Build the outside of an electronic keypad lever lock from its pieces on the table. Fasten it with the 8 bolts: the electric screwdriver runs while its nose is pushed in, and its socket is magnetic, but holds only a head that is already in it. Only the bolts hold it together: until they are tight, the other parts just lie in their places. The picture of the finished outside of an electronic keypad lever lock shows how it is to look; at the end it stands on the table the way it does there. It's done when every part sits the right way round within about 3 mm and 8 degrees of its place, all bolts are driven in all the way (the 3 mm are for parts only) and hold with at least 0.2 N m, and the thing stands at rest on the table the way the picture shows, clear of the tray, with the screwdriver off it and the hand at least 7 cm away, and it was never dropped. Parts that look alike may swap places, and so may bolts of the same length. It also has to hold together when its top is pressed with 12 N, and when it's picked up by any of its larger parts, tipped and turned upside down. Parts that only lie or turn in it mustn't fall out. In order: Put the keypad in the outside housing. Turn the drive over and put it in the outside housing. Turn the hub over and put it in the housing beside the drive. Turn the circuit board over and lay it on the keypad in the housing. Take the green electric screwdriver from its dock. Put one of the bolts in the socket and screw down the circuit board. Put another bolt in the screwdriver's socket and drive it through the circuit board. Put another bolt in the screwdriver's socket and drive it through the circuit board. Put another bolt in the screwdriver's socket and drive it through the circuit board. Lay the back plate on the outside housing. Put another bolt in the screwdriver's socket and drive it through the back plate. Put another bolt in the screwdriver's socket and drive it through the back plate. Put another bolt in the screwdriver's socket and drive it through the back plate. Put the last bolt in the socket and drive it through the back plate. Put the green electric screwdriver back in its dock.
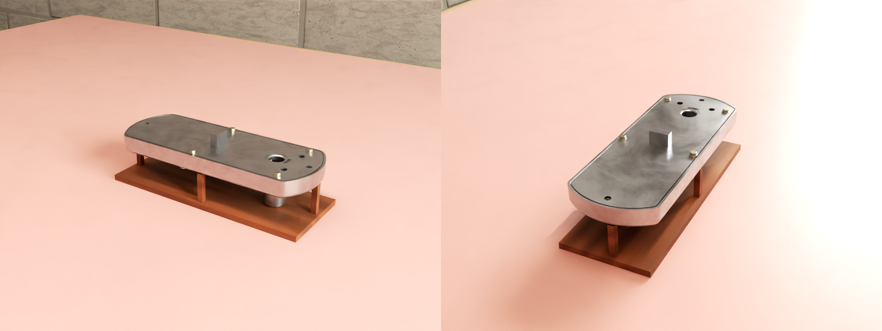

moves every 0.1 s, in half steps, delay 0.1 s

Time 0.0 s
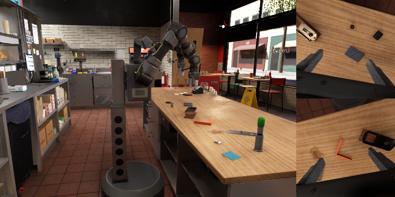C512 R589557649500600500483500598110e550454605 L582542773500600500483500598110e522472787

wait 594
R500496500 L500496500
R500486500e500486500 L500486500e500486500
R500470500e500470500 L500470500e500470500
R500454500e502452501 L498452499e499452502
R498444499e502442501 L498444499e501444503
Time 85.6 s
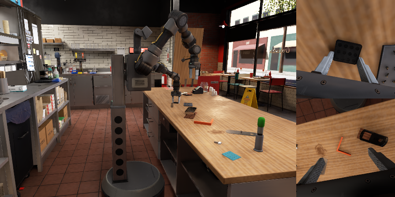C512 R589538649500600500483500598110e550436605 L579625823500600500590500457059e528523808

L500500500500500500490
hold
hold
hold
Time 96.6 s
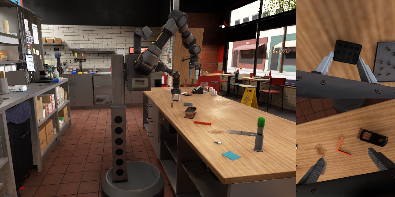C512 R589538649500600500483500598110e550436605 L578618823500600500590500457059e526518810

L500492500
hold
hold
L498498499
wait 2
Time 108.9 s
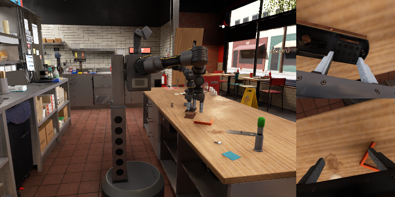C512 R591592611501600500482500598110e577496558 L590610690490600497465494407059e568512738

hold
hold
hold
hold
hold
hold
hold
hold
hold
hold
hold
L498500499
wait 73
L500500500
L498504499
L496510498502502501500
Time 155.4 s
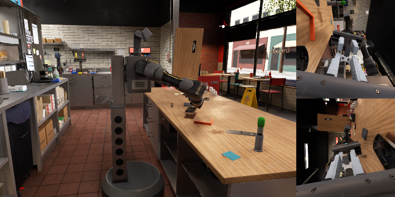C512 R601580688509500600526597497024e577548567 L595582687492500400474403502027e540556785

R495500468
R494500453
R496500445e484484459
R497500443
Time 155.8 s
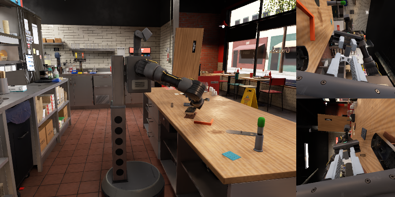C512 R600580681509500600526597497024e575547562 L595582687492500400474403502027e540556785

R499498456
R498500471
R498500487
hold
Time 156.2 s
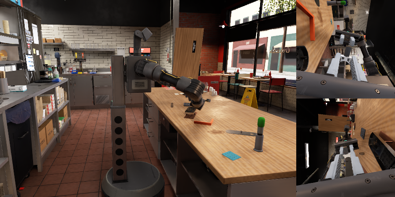C512 R600580673509500600526597497024e572545555 L595582687492500400474403502027e540556785

hold
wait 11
R500500496497500501500 L500502500502498496500
R497502489492500502500 L501504503506498489500
R496502477482500504500 L503508504514498478500
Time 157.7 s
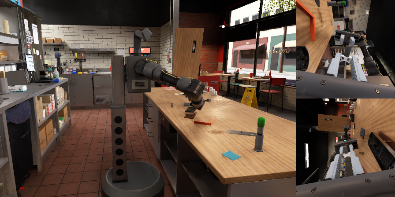C512 R600580673509501600525597496024e572545554 L595582687493501400473404501027e540556785

R495504463468500508500 L503512506525496468500
R493508450458500511500 L504518509534496459500
R489510441449500513500 L506522515540498451500
R488512434445502513500e492402468 L506524515543502446500
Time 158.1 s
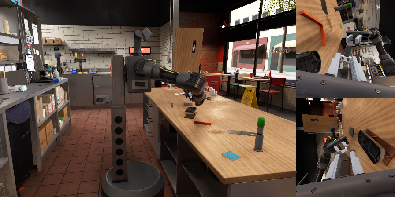C512 R599582665508524597519595475024e571534549 L596585689497519402452414484027e541549789

R489512428443504512500 L507526516546506445500e518424512
R490512426442504514500 L506528517549510447500
R490508426442504514500 L508524518551514448500
R489512425442506514500 L506526519552518451500
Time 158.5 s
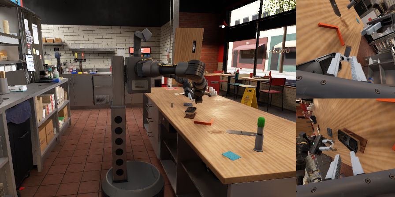C512 R597584651507559581510580441024e569516543 L597590692506549413424446464027e545535791

R490510424441506511500 L506524522552522455500
R490510424441506511500e511436529 L506522522553524458500
R490506424441508511500 L506522522553526461500
R488506423441508511500 L507522520554530464500
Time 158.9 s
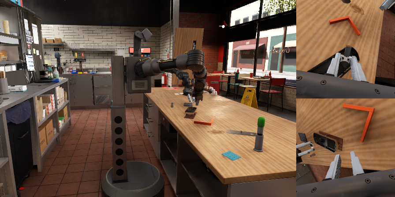C512 R595586636505585552502552415024e569502546 L598595696513573434407485465027e550521787

R489504421441508508500 L506522522555532466500
R490506424443508508500e527464554 L505520521558534470500
R489510428449508506500 L504518523557536474500
R490518440461506504500 L505516521559538480500
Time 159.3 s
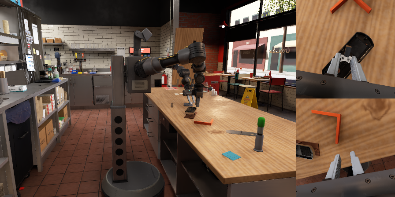C512 R592586621502599517494517402024e573492555 L600599700520590461402517488027e556509777

R490526451473504503500 L504518523559538484500
R492526468485502503500 L505520523557536488500
R495520484 L504522525552534492500
R497512494 L504526525541528495500e519508433
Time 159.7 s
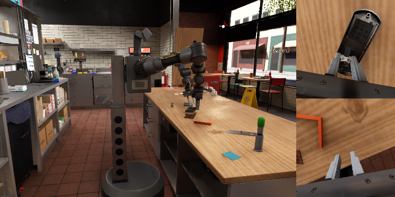C512 R591591612500600501491501400024e576491560 L601603705524597493406525522027e562500759

R499508497 L504528523530520498500
L501528519519510499500e507528479
L502520513
L499514506
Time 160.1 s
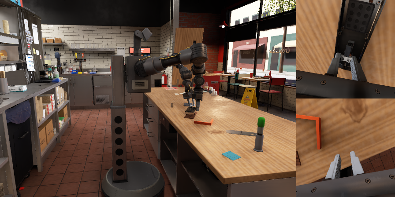C512 R591593611500600500491500400024e576493560 L601608709526596508410521537027e565503748

L501506503
L499504502
hold
hold
hold
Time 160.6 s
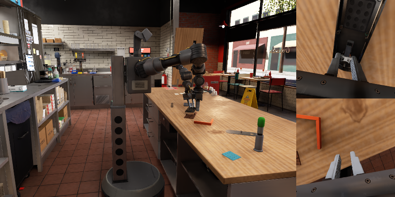C512 R591593611500600500491500400024e576493560 L601610710526596508410521537027e565505749

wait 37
L500502500
L498506499500502500500
L498508499
L499510497e503514504
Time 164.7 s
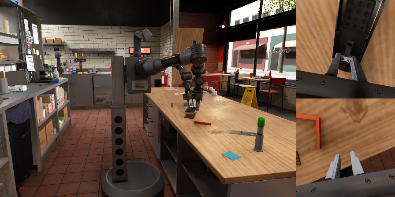C512 R591593611500600500491500400024e576493560 L601611710526596508410521538027e565505748

L501510498
R500500500 L500508500e501520510
L497504501
L496500500
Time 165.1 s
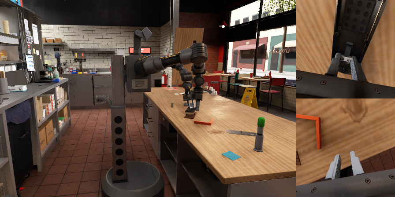C512 R591593611500600500491500400024e577492560 L601612709526596508410521538027e566508749

L496500500502498505500
L497500501506498515500
L499502502509496521500
L499502502510496524500
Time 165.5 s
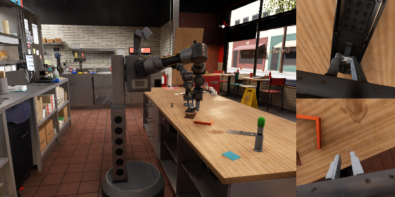C512 R591593611500600500491500400024e577492560 L601612709520597510408515537027e566509748

L498502499507496520500
L499500497504498514500
L499500497501500507500
L501500498497500505500
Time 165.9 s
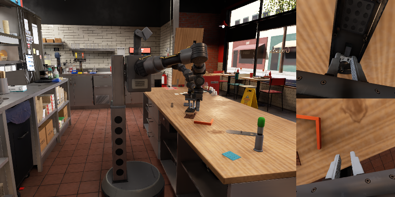C512 R591593611500600500491500400024e577492560 L601613709507599515407502536027e567510741

L500502500491500504500
L500506500485500506500
L500508500480500507500
L500506500480500507500
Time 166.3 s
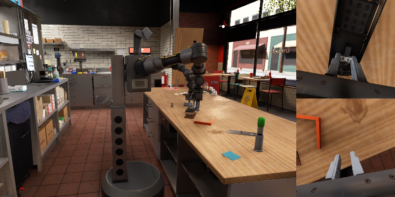C512 R591593611500600500491500400024e577492560 L601614709504600508407501535027e567511743

L500506500485500506500
L500506500
L500508500497500501500
L502506501
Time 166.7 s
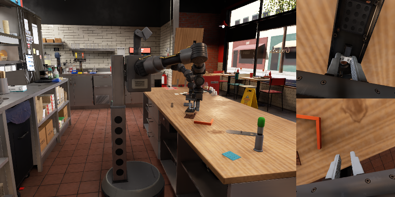C512 R591593611500600500491500400024e577492560 L601615709500600500407500536027e566513749

L501506503
hold
L500500500
hold
hold
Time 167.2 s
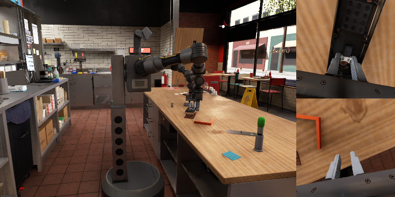C512 R591593611500600500491500400024e577492560 L601616709500600499407501535027e566514749

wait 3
L500500500500500500515
L500500500500500500509
hold
hold
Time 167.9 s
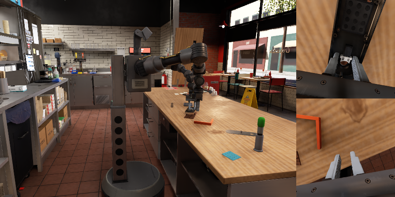C512 R591593611500600500491500400024e577492560 L601616709500600499406501535036e566513749

hold
L500496500
L500492500
L499482502
L499474502
L499464502
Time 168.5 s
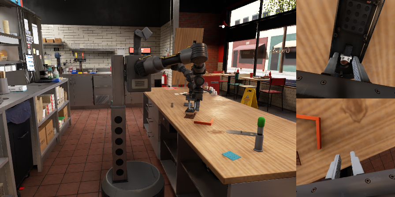C512 R591593611500600500491500400024e577492560 L601614709500600499406501535036e566512749

L500462500
L500466500
L501476498
hold
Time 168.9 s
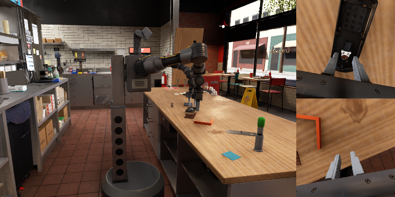C512 R591593611500600500491500400024e577492560 L601607709501600499407501535036e566507751

L500496500
hold
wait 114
L499498502500498500500
L493496508500494500500
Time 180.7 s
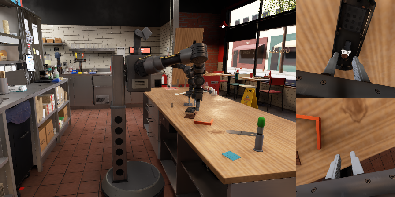C512 R591593611500600500491500400024e577492560 L601606709500600499407501535036e565506751

L487492520500490500500
L476490539500478500500
L467490560500466500500
L458494577500452500500
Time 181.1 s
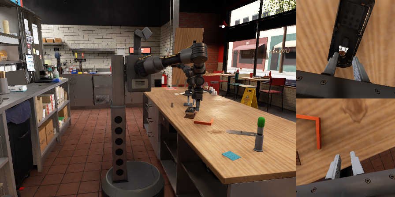C512 R591593611500600500491500400024e577492560 L599605713501600499404501528036e564505755

L451496589499446502504
L445498595499440502500
L445498595500440500500
L444500594500440500497
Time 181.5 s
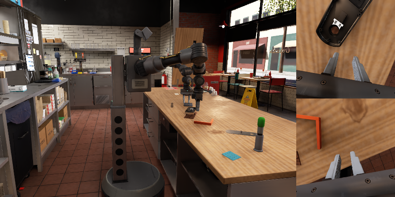C512 R591593611500600500491500400024e577492560 L590604730500600499400500493040e557506774

L446498594500440500500
L448498595499438502500e436498583
L448496595499440502500
L448496595501440503503
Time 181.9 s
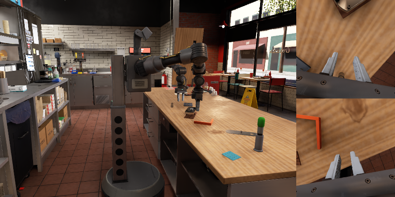C512 R591593611500600500491500400024e577492560 L579603749501600499412500452040e545506792

L448498595502442501500
L449504588500446500500
L455512578500454500496
L465520560500466500500
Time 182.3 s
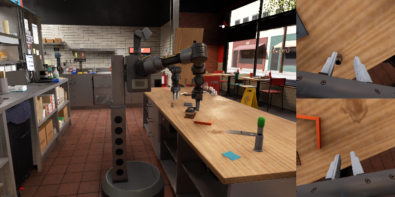C512 R591593611500600500491500400024e577492560 L569603767501600499438500422043e530507807

L474526543502478501500
L486522522
L492516510
L496510503
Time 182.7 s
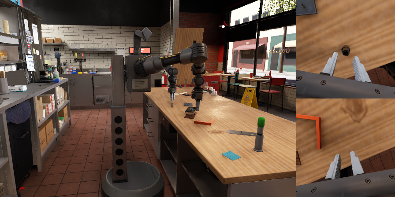C512 R591593611500600500491500400024e577492560 L563608777501600500453500412039e522511813

hold
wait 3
L500500500
hold
hold
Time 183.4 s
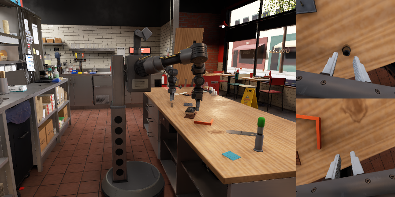C512 R591593611500600500491500400024e577492560 L563609777501600500452500412039e522511813

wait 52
L500504500
L501510498500502500500
L502522496
L502536496500504500500e514514492
L500542496500504500500
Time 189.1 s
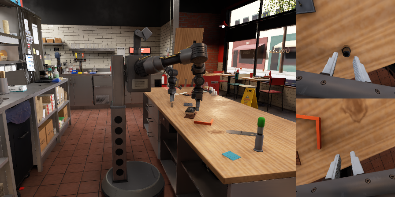C512 R591593611500600500491500400024e577492560 L563611777501600500452500412039e523513813

L499538497500504500500
L498530499
L500516500
hold
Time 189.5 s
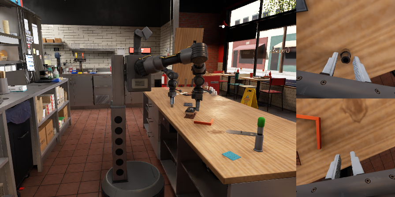C512 R591593611500600500491500400024e577492560 L563619776500600500450500414039e525516811

L500502500
L500500500500500500461
hold
hold
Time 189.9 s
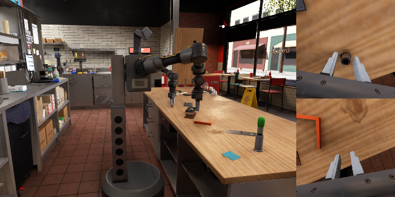C512 R591593611500600500491500400024e577492560 L563620776500600500450500414038e525517811

hold
hold
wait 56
L498496499
L498490499
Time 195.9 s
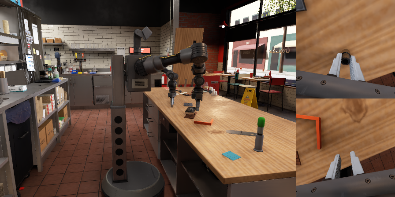C512 R591593611500600500491500400024e577492560 L563619776500600500450500414021e525517811

L500478500
L501464498
L499446497
L499430497
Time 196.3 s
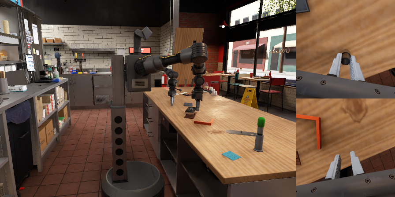C512 R591593611500600500491500400024e577492560 L563615776500600500450500414021e524515812

L498424499
L497430501
L499446502
L502464501
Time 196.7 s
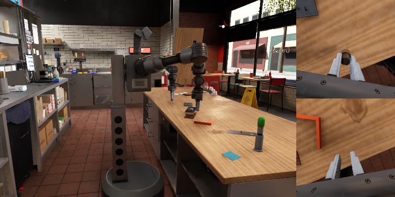C512 R591593611500600500491500400024e577492560 L563601776501600500450500414021e521507813

L500480500
L500490500
L500494500
hold
